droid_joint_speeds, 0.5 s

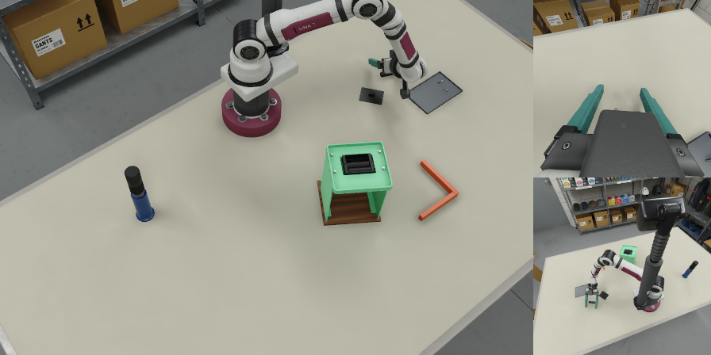R joints -53 59 93 42 70 -166, 94 430 789, -68 35 -64, 46 89 0, 68. Camera 899 -643 2135, -43 33 -84, 61 79 0

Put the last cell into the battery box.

[0.00, 0.01, 0.01, 0.04, -0.03, -0.02, 0.15]
